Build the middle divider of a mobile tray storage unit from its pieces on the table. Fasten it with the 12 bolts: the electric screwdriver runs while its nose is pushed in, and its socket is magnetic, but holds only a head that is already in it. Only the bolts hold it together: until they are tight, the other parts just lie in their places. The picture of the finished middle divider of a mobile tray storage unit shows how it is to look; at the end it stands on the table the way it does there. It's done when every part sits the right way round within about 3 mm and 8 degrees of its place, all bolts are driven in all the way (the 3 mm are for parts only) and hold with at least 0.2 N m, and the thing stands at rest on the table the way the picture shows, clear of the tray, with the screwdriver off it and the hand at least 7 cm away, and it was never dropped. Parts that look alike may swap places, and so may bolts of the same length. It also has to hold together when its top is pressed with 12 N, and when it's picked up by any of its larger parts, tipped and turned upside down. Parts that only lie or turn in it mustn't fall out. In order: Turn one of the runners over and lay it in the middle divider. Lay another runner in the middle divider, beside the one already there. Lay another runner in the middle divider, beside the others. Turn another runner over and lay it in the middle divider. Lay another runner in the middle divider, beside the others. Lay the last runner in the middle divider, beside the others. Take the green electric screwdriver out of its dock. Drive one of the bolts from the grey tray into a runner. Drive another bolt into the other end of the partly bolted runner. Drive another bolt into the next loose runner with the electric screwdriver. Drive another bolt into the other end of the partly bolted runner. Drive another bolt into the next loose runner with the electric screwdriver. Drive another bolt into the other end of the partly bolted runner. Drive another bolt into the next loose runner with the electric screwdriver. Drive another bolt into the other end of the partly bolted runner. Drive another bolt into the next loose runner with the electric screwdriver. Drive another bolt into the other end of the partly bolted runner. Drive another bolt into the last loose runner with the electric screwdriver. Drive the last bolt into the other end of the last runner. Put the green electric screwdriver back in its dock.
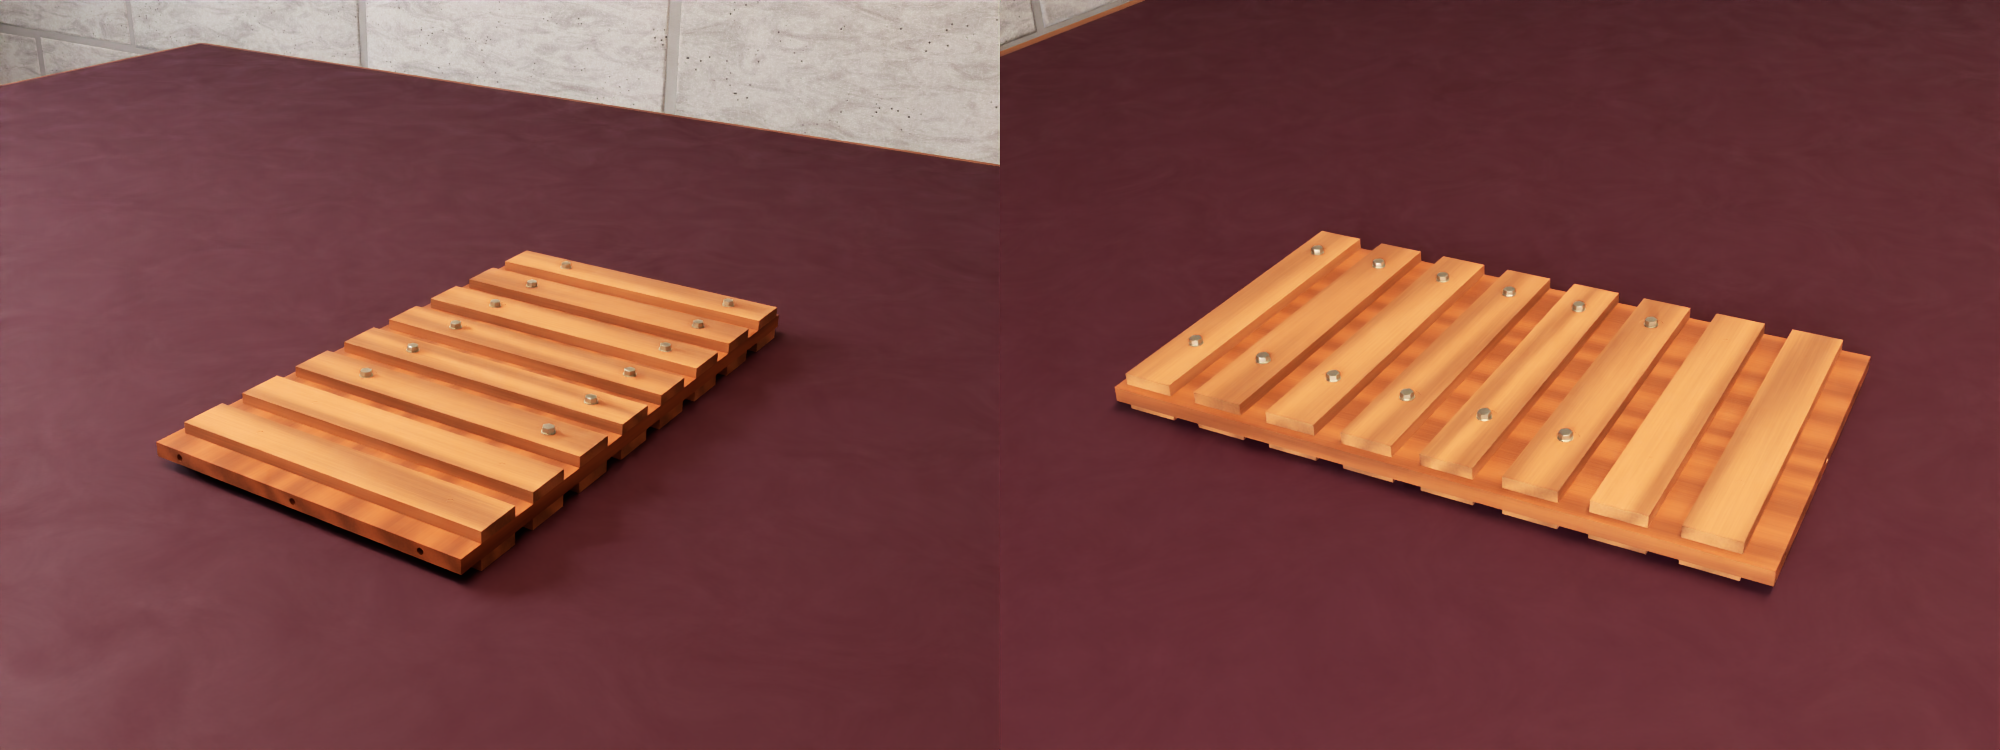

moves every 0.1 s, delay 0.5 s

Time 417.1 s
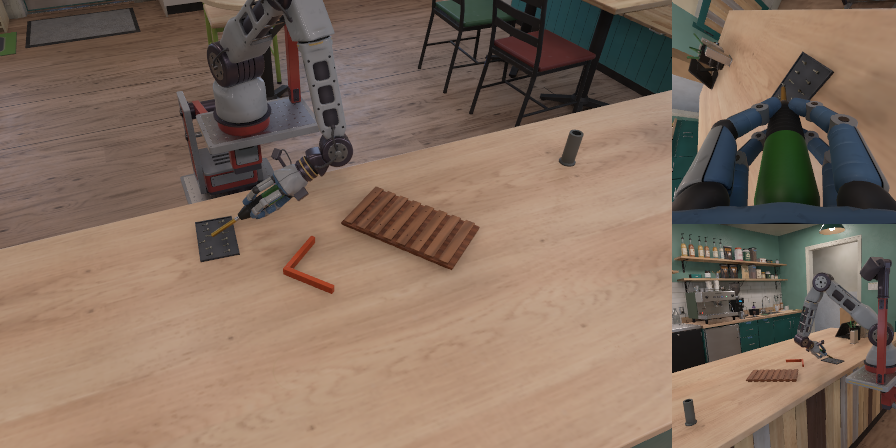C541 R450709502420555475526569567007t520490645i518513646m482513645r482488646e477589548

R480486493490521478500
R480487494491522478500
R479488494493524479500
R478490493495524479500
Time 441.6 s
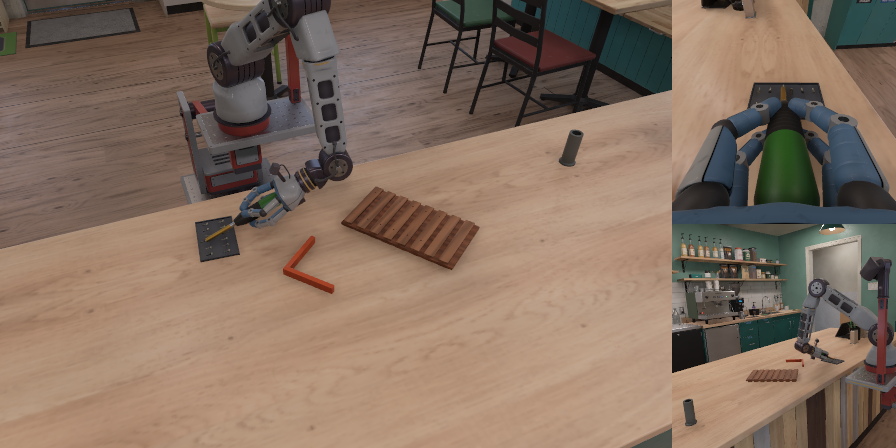C541 R447716503415546474470498595007t520490645i518513646m482512645r482488646e482598543

R499499500500500499500
R498499500
hold
R499500499
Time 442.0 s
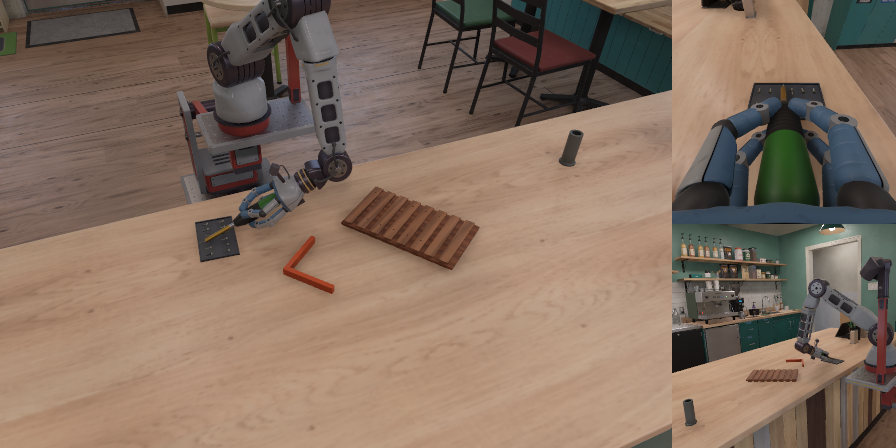C541 R447716502415545474470498595007t520490645i518513646m482512645r482488646e482598542

hold
R499500499
R500499500
hold
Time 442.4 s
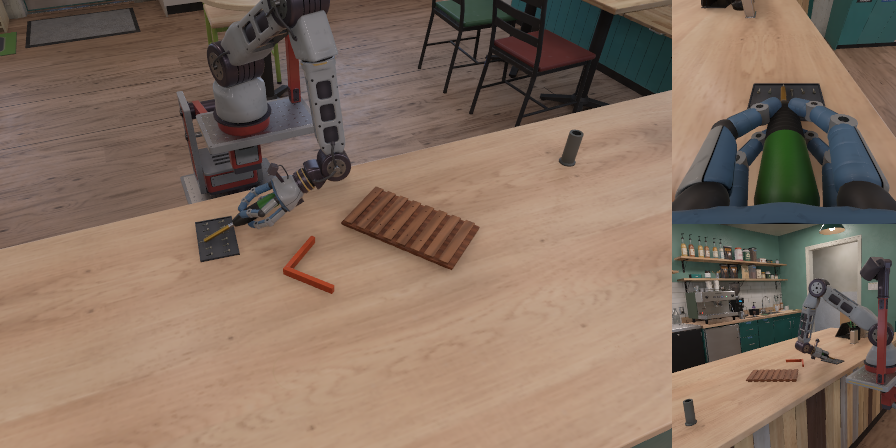C541 R446716502415546474470498595007t520490645i518513646m482512645r482488646e481598542

hold
R500500500
hold
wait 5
R501499501
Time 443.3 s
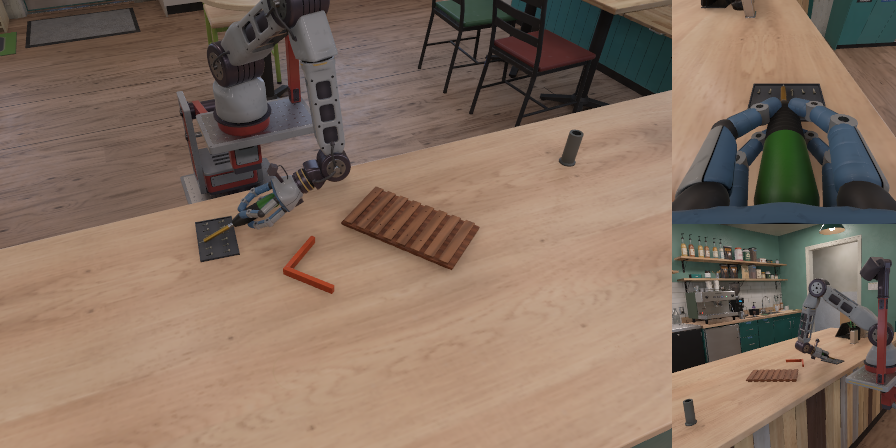C541 R446716502415546474470498595007t520490645i518513646m482512645r482488646e481598542

R501500500497502498500
R501500499492505497500
R501500498489507496500
R501500499488508496500
R500500499491506497500
R499500500
R499500500499500499500
R499500500500500499500
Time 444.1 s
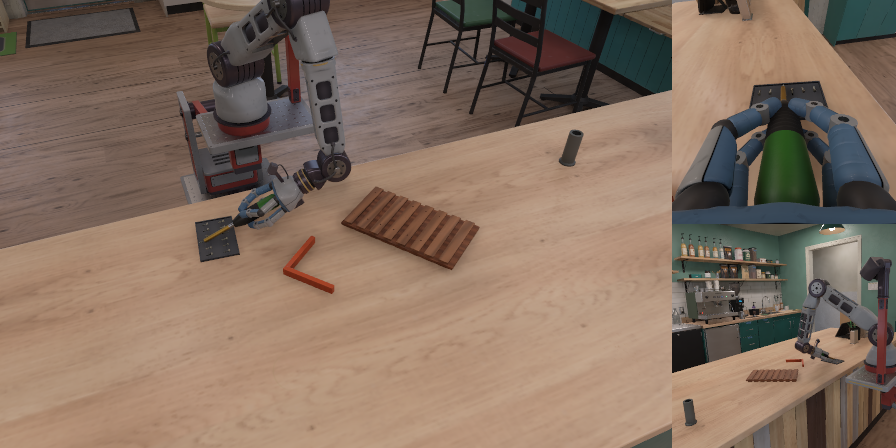C541 R447716502415546475474506597007t520490645i518513646m482512645r482488646e481598542

hold
R500499500
hold
hold
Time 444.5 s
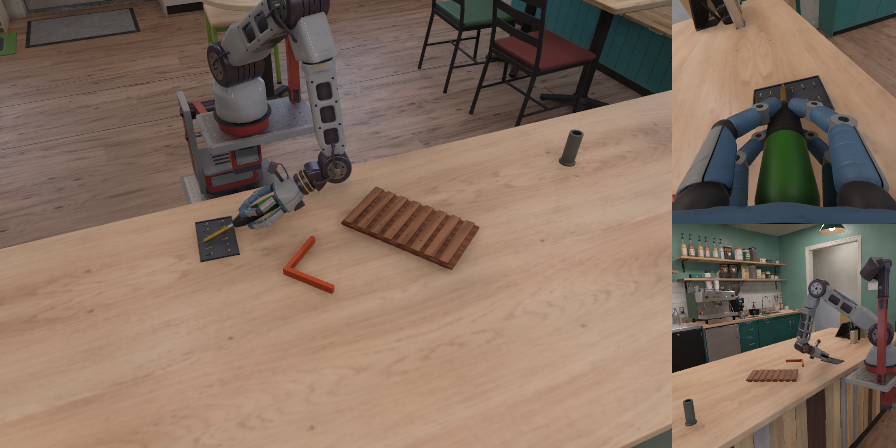C541 R447716502414546475481517597007t520490645i518513646m482512645r482488646e481599542

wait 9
R501500501
R501500501497502498500
R501500501492504497500
R500500500489506496500
R500500500488506496500
R499500500491505497500
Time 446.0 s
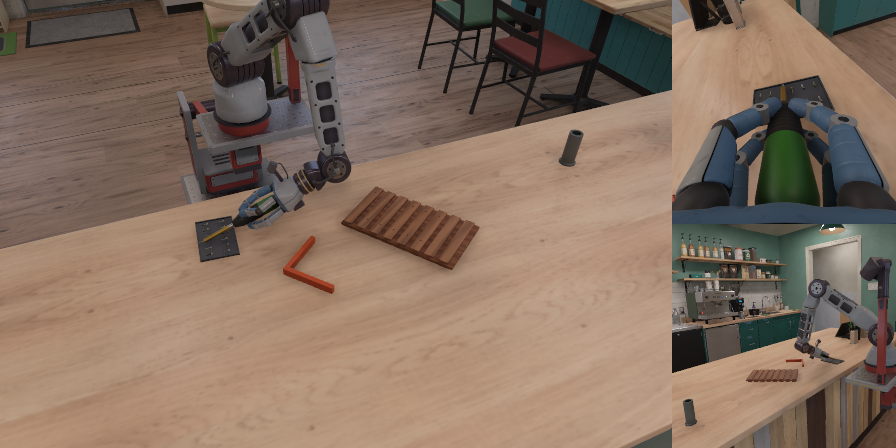C541 R447716502415546475481517597007t520490645i518513646m482512645r482488646e481598542

hold
R499500500499501499500
hold
hold
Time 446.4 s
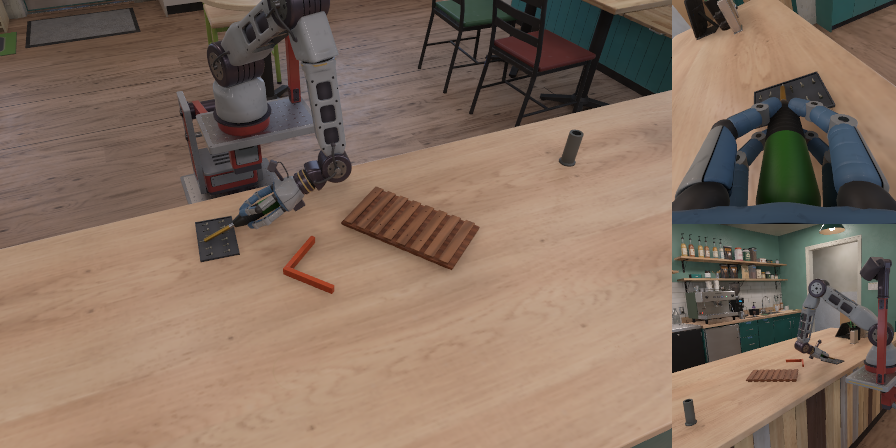C541 R447716502415546475487527595006t520490645i518513646m482512645r482488646e481598542

R499499499
hold
R500500500
hold
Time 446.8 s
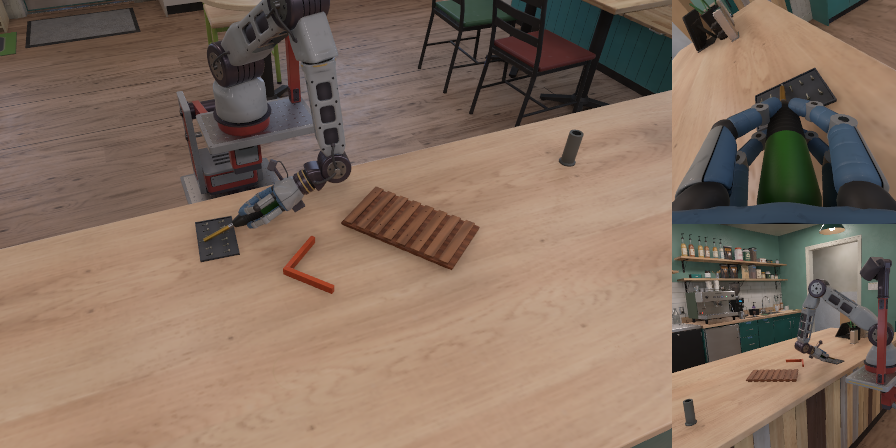C541 R447716502415546475492535593006t520490645i518513646m482512645r482488646e481599542

hold
hold
hold
hold
hold
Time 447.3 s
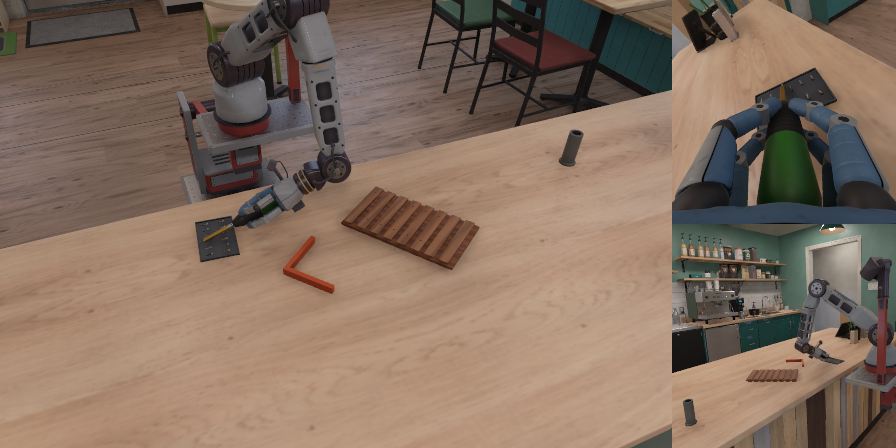C541 R447716502415546475492535593006t520490645i518513646m482512645r482488646e481598542

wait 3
R501499500
R501500501499500499500
R501500501495502497500
R500500501490505496500
R500500501488506496500
R499500501489506496500
R499500500493504497500
hold
R500499500
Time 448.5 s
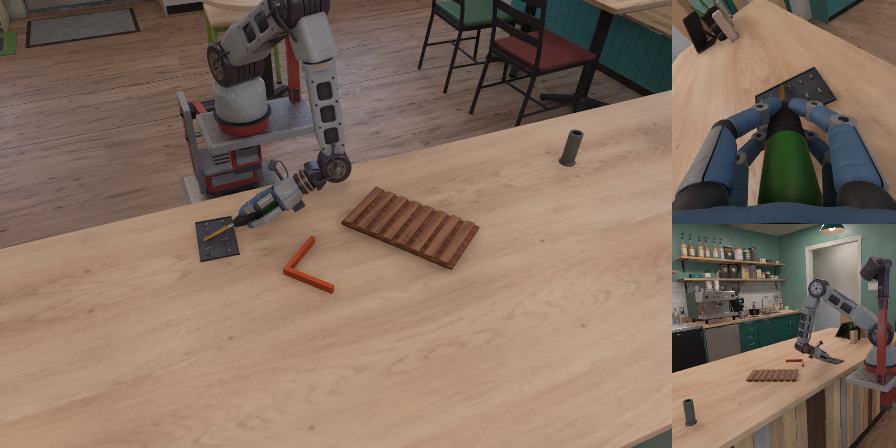C541 R447717502415546475493538592006t520490645i518513646m482512645r482488646e482598542

R500499500
hold
hold
hold
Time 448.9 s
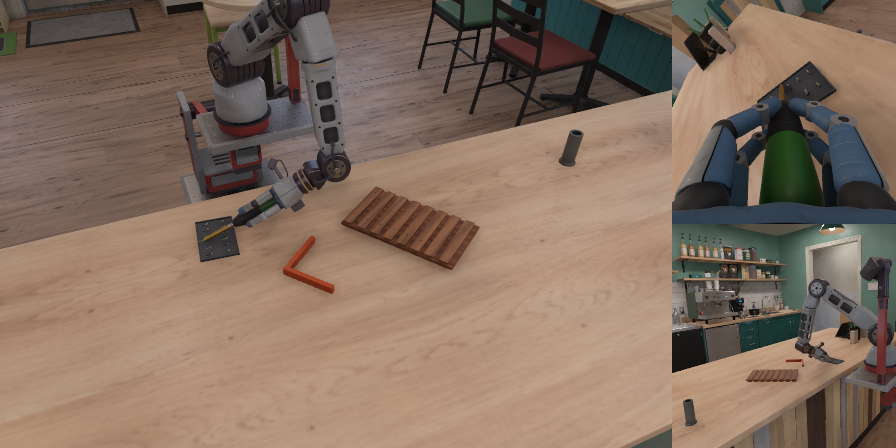C541 R446717503415546475502552586006t520490645i518513646m482512645r482489646e482598542

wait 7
R501500500
R501500500499500499500
R501500500495503498500
R501500501490505496500
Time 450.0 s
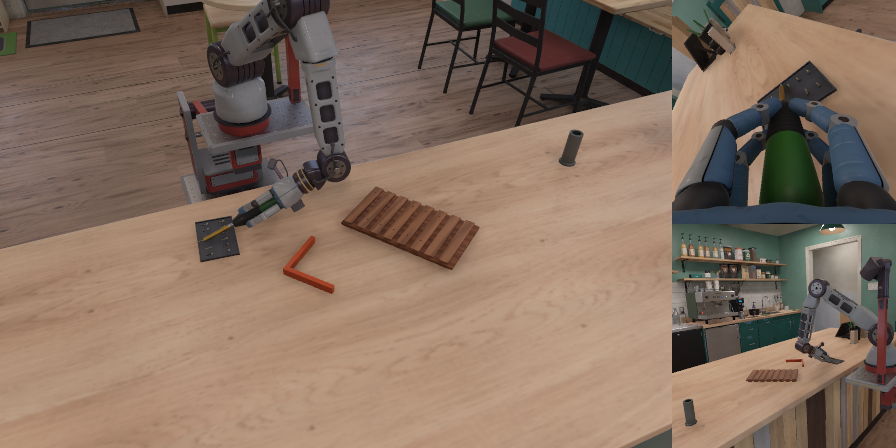C541 R447717503415546475503552585006t520490645i518513646m482512645r482489646e481598542

R500500500488506495500
R500500500489506496500
R499500500494504497500
hold
R499500500500500499500
hold
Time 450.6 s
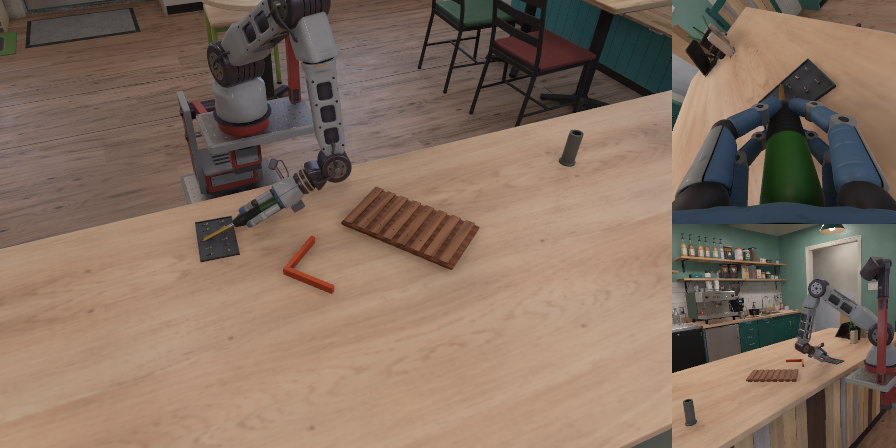C541 R447717503415546474507558581006t520490645i518513646m482512645r482489646e482598542

R500499500
hold
R500500500
hold
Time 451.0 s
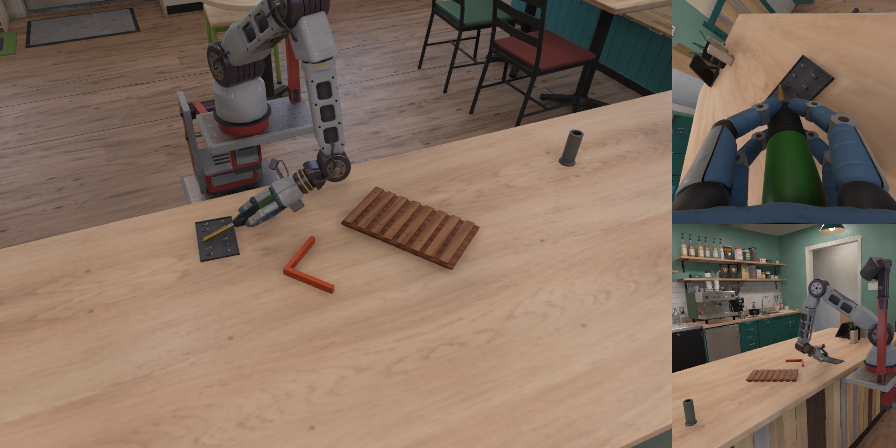C541 R447717503415546474514566574006t520490645i518513646m482512645r482489645e481598542

hold
hold
hold
hold
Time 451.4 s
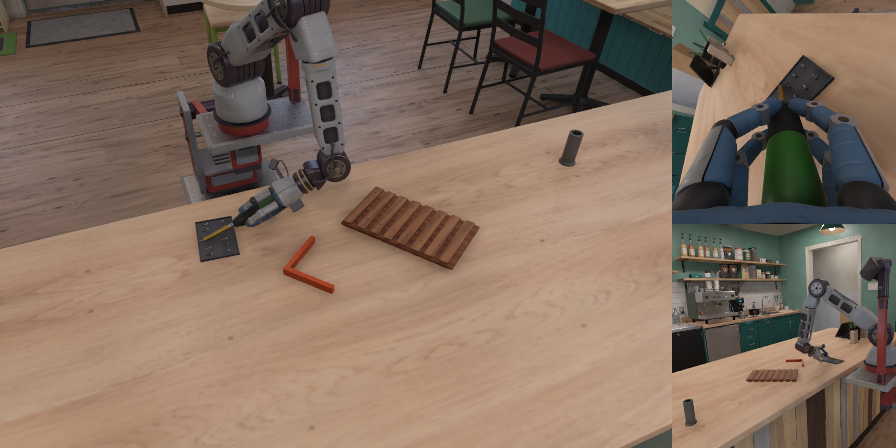C541 R447717503415546474514566574006t520490645i518513646m482512645r482489645e481598542

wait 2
R500499500
R499497500
R499496499
R499496499
R501497500
R502497501
R505497502
R508498503
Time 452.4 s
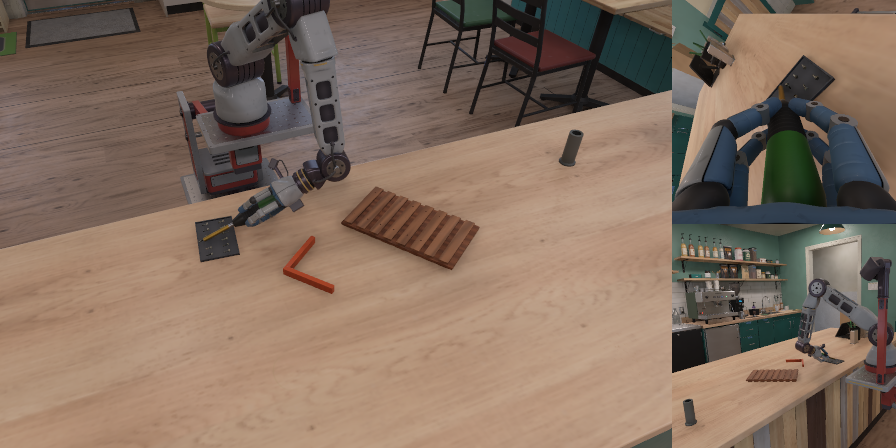C541 R446716503415546474514566574006t520491645i518513646m482513645r482489645e481598542

R511499503
R511500503
R508500502
hold
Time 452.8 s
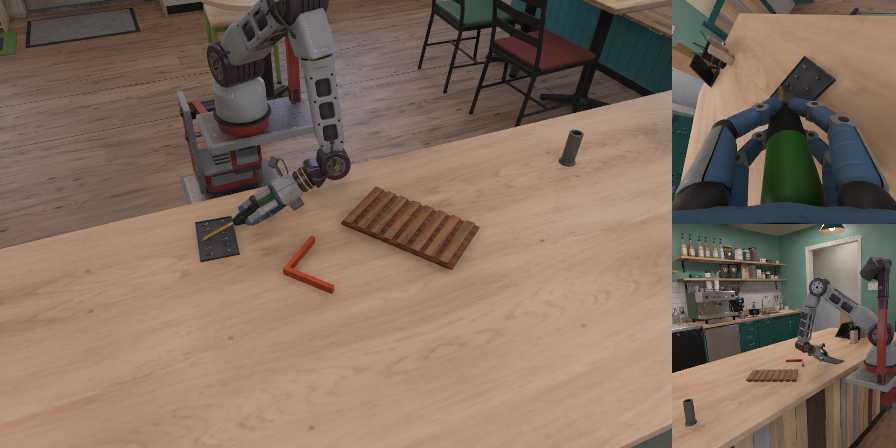C541 R447715503415547474514566574006t520490645i518513646m482513645r482489645e481597543

hold
hold
hold
hold
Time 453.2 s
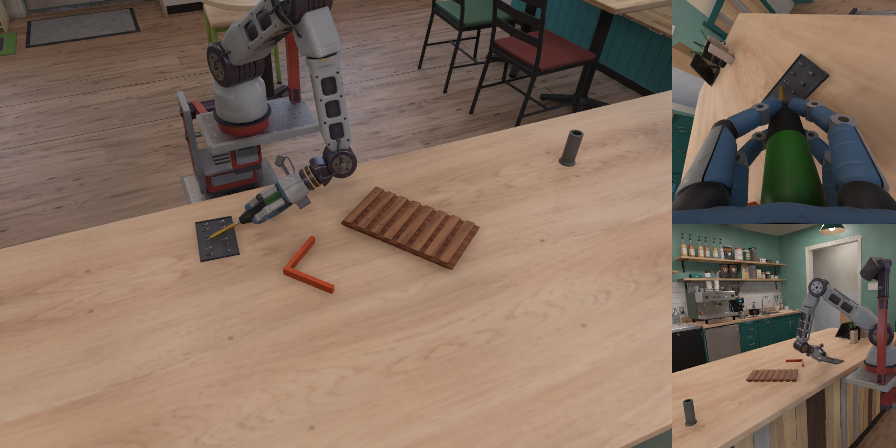C541 R451715504416547474514566574006t520490645i518513646m482513645r482489645e483597544

hold
hold
hold
hold
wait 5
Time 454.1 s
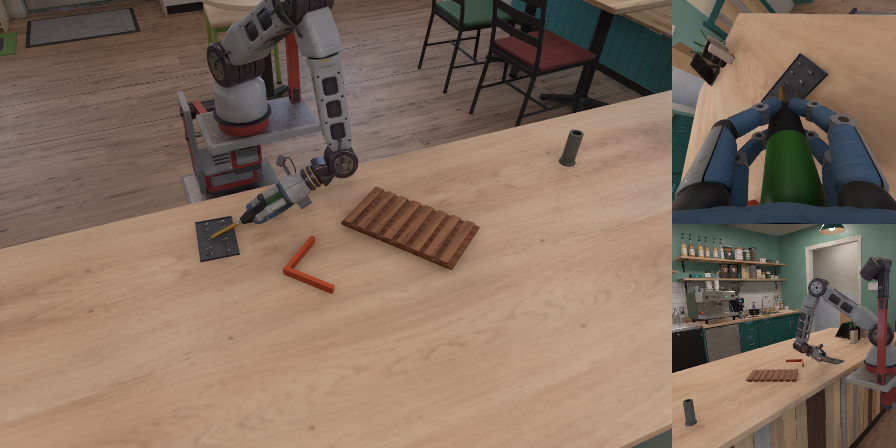C541 R451715504415547474514566574006t520490645i518513646m482513645r482489645e484597545

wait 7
R501497501
R502494501
R504490500499500500500
R506487500499501499500
R512484499499501497500
R520482498498501495500
R529481498498502493500
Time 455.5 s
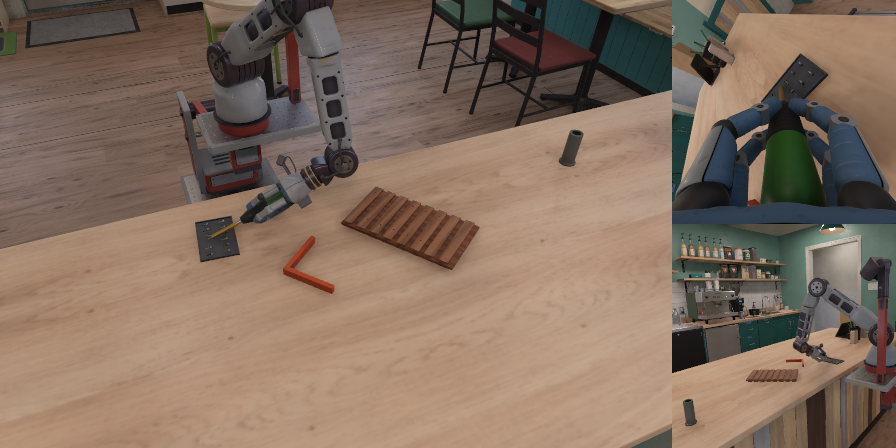C541 R452715504415547474514566574006t520490645i518513646m482513645r482489645e484597545

R536480496497503491500
R541479495496505488500
R544479494496506486500
R545479494496506484500
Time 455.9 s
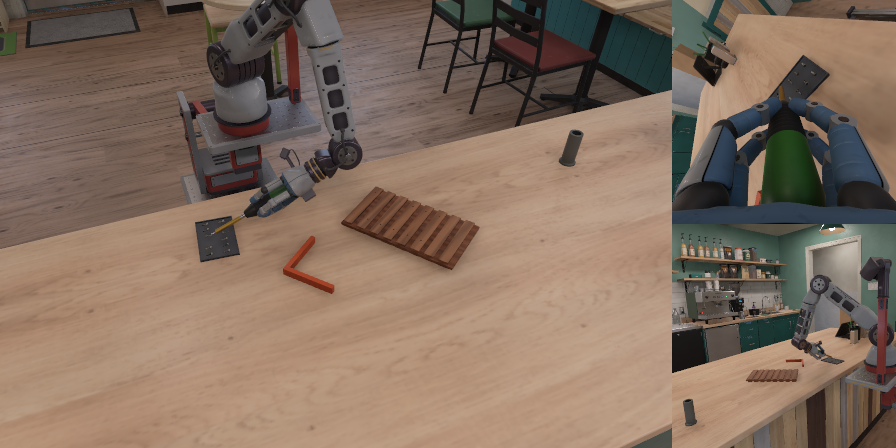C541 R455709504417549474516566573006t520490645i518513646m482513645r482489645e482593548

R544481494495507484500
R542481494495508483500
R541483494496508483500
R538483494497509483500
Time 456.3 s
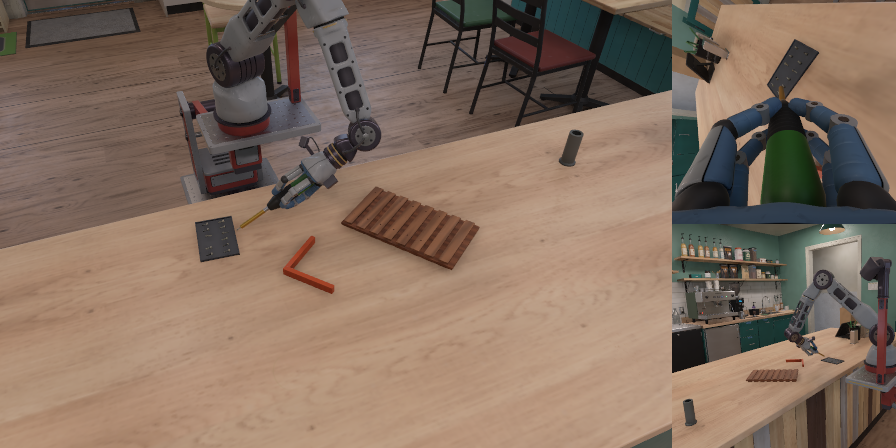C541 R471701502423560476530566568006t520491645i518513646m482513645r482489645e482587555

R536486493497509483500
R533487493497509483500
R532487493498510484500
R532489493499510484500
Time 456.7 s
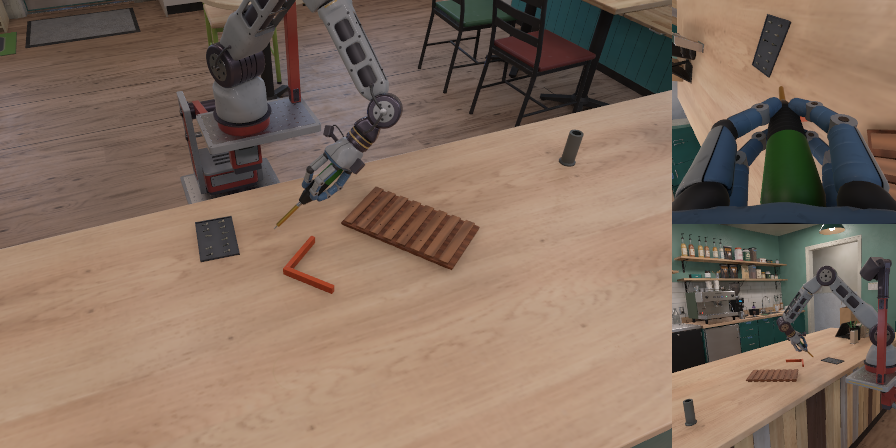C541 R490694500437575479552561560006t520491645i518513646m482513645r482489645e481583560

R533491493499510484500
R534492493499511484500
R535493492500511484500
R536494492501511484500
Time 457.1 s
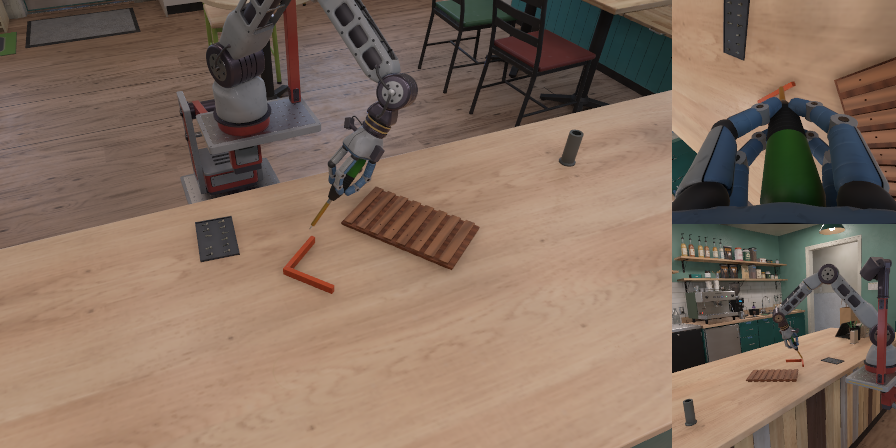C541 R506688498454587483573548549006t520491645i518513646m482512645r482489645e479581562

R537496492502511484500
R540498493502511485500
R541500493502510486500
R539503494502508488500
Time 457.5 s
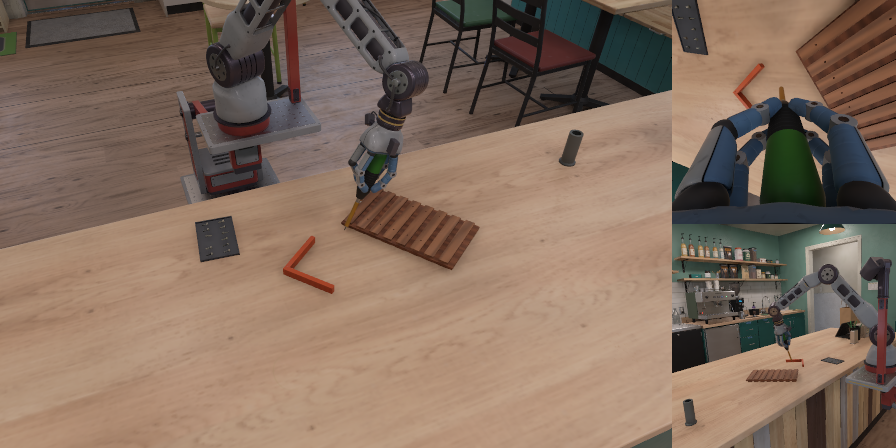C541 R521685495473595488589530536006t520490645i518513646m482512645r482489645e478581561

R533505494502506491500
R525507496501504494500
R517507498501503496500
R511506499500502497500
